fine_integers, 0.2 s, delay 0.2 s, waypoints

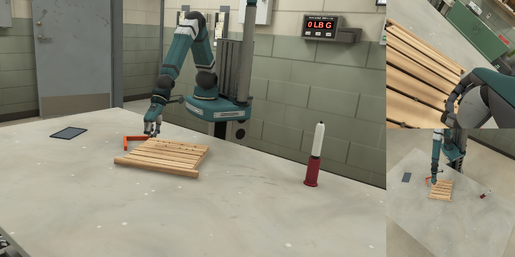R 478 367 56, -3 5 -100, 82 58 0, 0, tips 18 40 106, 19 53 107, 7 43 70. Base. Camera 905 1599 501, -42 -86 -29, -90 42 6
47768,36731,5589,-14228,-27435,-383,0,1821,3997,10602,1919,5294,10722,657,4348,6980,0,0,0

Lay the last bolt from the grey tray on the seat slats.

42276,41510,4089,-12776,-27855,-504,0,1779,4088,10529,1938,5176,10649,652,4360,6924,1,6,7
